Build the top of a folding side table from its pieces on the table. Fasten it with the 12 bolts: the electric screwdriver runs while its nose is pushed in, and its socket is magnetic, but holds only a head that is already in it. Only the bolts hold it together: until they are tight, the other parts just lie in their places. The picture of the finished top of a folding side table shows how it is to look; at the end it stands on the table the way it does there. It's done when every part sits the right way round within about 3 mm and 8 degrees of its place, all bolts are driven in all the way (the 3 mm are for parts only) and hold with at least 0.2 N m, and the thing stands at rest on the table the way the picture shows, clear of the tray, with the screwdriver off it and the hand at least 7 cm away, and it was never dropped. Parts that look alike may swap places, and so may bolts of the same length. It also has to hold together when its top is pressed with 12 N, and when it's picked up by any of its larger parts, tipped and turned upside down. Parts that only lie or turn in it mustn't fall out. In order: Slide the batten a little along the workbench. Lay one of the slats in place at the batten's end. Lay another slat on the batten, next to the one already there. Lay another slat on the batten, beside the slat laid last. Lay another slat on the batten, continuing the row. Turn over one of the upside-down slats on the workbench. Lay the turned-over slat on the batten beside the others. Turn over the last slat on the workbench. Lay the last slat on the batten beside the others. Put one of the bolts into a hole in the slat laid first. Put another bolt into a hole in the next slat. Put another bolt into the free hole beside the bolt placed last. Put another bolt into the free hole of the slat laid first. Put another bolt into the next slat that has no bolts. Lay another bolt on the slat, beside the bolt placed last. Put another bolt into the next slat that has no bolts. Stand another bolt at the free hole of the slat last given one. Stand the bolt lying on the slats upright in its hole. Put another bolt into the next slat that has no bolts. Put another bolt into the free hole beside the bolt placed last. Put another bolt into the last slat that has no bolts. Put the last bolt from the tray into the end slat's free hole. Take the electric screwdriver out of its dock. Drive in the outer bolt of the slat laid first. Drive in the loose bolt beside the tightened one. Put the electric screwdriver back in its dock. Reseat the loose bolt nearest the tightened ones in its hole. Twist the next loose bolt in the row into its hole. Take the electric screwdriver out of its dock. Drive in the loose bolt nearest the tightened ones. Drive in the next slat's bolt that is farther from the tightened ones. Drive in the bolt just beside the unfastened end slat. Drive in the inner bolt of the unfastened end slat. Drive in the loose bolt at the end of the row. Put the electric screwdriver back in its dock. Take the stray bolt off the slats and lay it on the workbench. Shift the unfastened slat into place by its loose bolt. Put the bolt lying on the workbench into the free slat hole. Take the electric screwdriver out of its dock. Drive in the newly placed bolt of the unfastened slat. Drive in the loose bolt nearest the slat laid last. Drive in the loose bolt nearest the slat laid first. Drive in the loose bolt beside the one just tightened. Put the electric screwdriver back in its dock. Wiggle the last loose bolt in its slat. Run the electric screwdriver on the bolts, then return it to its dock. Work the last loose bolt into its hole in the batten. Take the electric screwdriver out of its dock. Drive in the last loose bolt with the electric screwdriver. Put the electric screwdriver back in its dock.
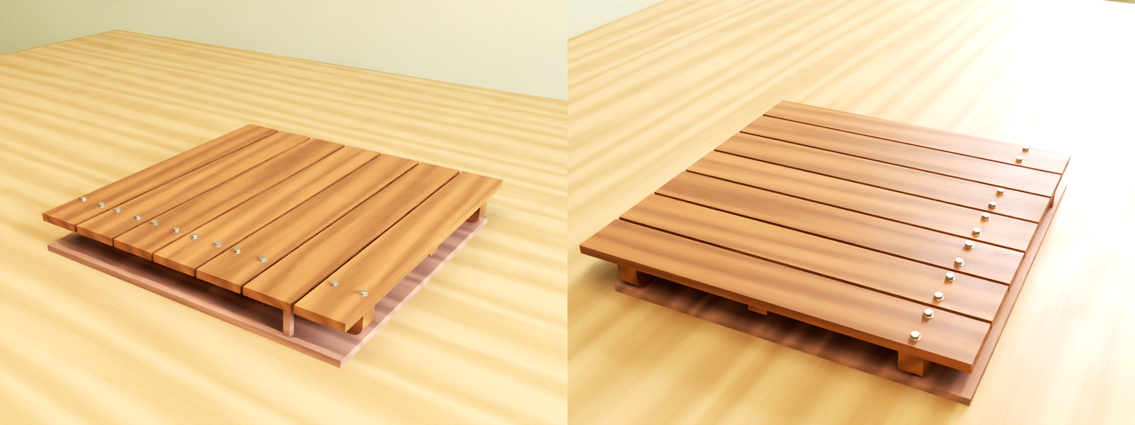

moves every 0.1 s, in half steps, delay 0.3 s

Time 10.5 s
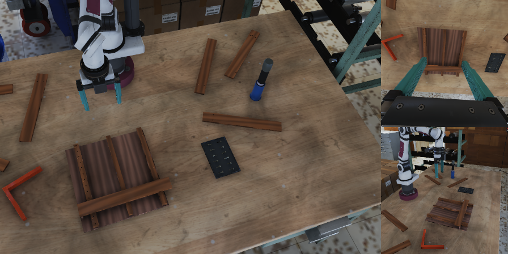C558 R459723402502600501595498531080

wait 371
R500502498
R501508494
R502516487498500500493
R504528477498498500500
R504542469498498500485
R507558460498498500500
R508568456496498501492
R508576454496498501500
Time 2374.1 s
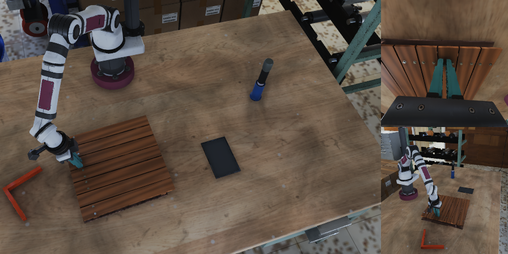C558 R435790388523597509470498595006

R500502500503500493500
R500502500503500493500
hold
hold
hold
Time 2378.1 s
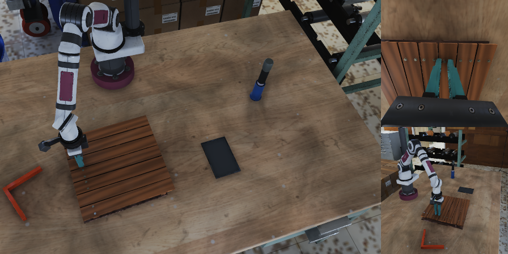C558 R435787388500600502471498596014

hold
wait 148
R500500500500504500500
R500500500500514500500
R500500500500526500500
R500500500500540500500
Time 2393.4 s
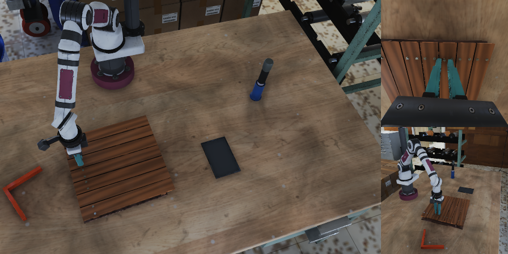C558 R435785388500600502471498596014

R500500500500552500500
R500500500500558500500
R500500500500558500500
R500500500500558500500
R500500500500558500500
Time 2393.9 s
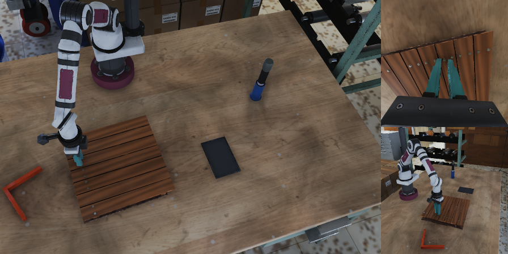C558 R435785388501600502506498600014

R500500500500558500500
R500500500502558500500
R500500500502558500500
R500500500500558500500
R500500500500558500500
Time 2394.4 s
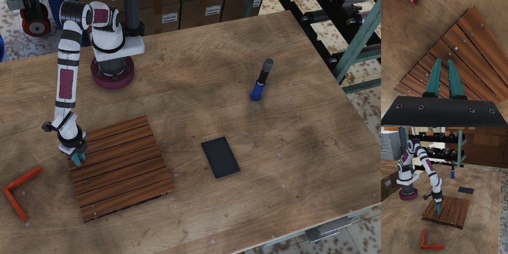C558 R435785388501600502557498582014

R500500500500552500500
R498500500500540500500
R498500500500524500500
R500500500500510500500
hold
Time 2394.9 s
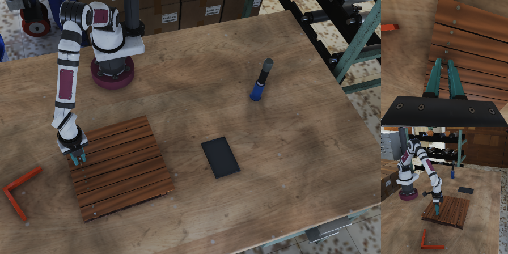C558 R435785388502600501590498543014

R500500500500500500500
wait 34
R500502500
R500506500500500500503
R500510500
R500512500
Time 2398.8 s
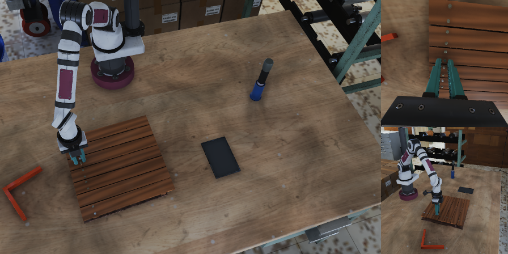C558 R435785388502600501593498536014

R500514502500500500495
R500514502
R500510500
R500506500
R500504500
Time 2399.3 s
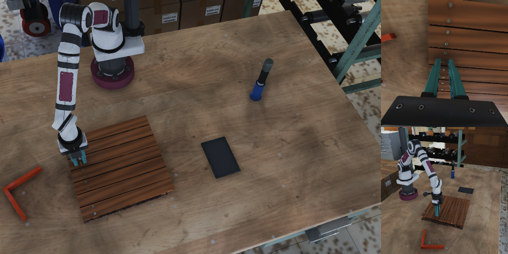C558 R435788388502600501593498536011

hold
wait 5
R500500500500500500489
hold
hold
hold
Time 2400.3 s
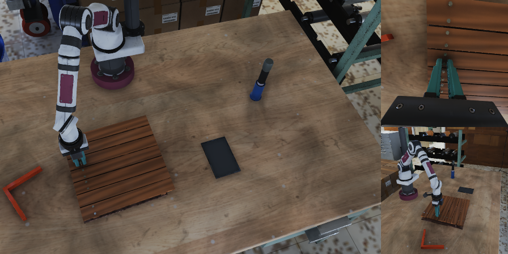C558 R435790388502600501593498536011

hold
hold
hold
hold
hold
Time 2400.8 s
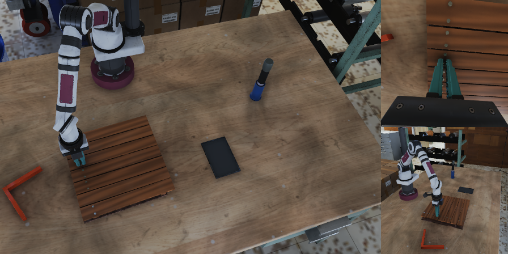C558 R435790388502600501593498536006

hold
hold
hold
R500502500499500504500
hold
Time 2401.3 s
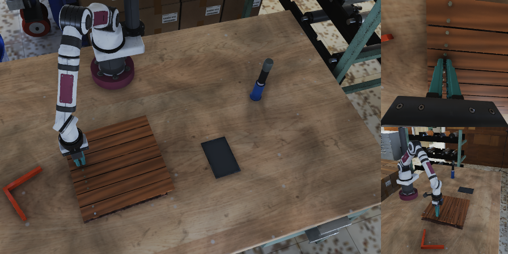C558 R435790388502600501593498536006

R500502500499500504500
R500502500497500507500
R500504500
R500504500499498504500
R500504500499500504500
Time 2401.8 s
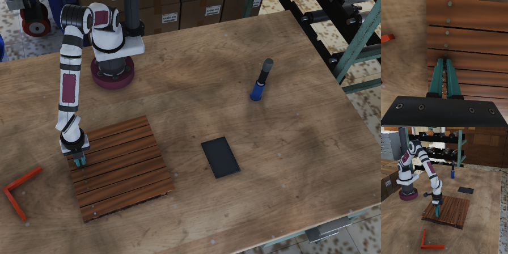C558 R435790388498600499593502535006

R500504500497500505500
R500506500497500505500
R500506500499500504500
R500506500499500506500
R500506500497500509500
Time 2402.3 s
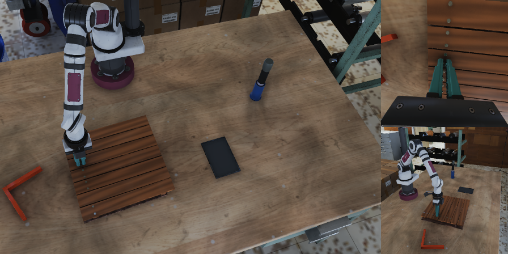C558 R435790388493600497593507536006

R500508500497500507500
R500508500499500506500
R500510500497498507500
R500510500497498507500
R500510500499500506500
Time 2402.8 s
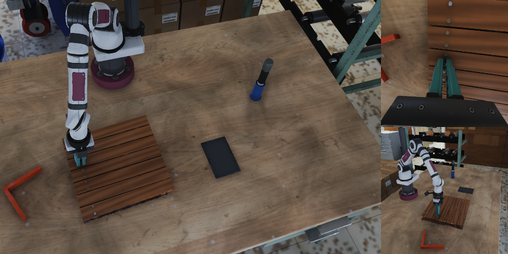C558 R435790388489599496593512535006

R500510500499500506500
R500510500497500507500
R500510500497500507500
R500510500497500507500
R500510500497500507500
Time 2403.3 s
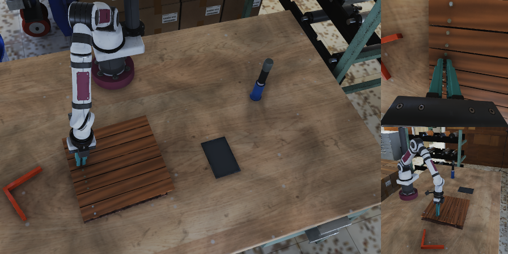C558 R434789388484598494592518535006

R500512500499500506500
R500512500499500506500
R500512500497500507500
hold
R500512500
